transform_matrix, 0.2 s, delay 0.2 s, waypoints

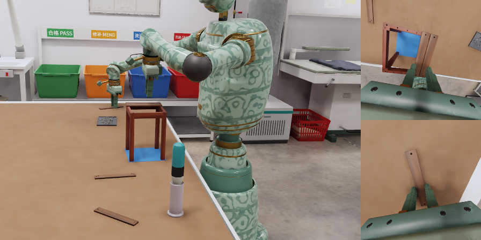R 517 -533 13, 0 0 -100, 38 -92 0, 22. L 411 167 249, 1 -15 -99, 5 -99 15, 27. Base. Camera 604 1670 588, -20 -94 -28, -98 20 5
right matrix: 0.925 0.380 -0.001 0.517 0.380 -0.925 -0.004 -0.533 -0.003 0.003 -1.000 0.013; gripper: 0.022
left matrix: 0.999 0.048 0.011 0.411 0.049 -0.987 -0.153 0.167 0.004 0.154 -0.988 0.249; gripper: 0.027
base: 0.000 0.000 0.000

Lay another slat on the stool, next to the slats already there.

right matrix: 0.920 0.392 0.003 0.519 0.392 -0.920 -0.007 -0.523 0.000 0.008 -1.000 0.033; gripper: 0.016
left matrix: 0.999 0.046 0.014 0.411 0.048 -0.987 -0.153 0.167 0.007 0.153 -0.988 0.249
base: 0.000 0.000 0.001
